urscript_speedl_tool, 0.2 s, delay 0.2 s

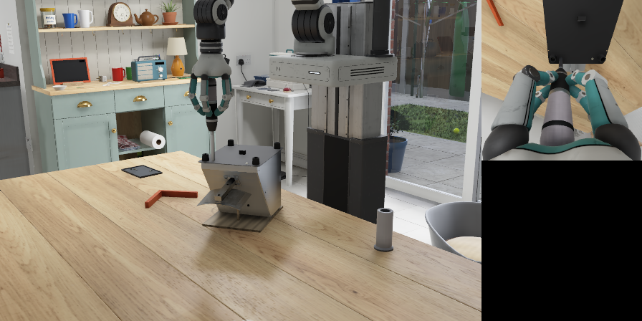R -81 242 1509, -2 100 -1, 27 -1 -96, 24, tips 0 -23 146, 19 -2 145, 10 15 145, -12 15 146, -22 -6 146. Base. Camera 571, -1 24 97, 100 2 0

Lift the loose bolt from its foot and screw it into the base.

speedl(in_tool([0.004, 0.005, -0.003, 0.00, 0.00, 0.00]), a=5)
rq_move(240)
set_thumb([0.000, 0.000, -0.005])
set_index([0.000, 0.000, 0.000])
set_middle([0.000, 0.000, 0.000])
set_ring([0.000, 0.000, 0.000])
set_little([0.000, 0.000, 0.000])
set_base([0.000, 0.000, 0.00])
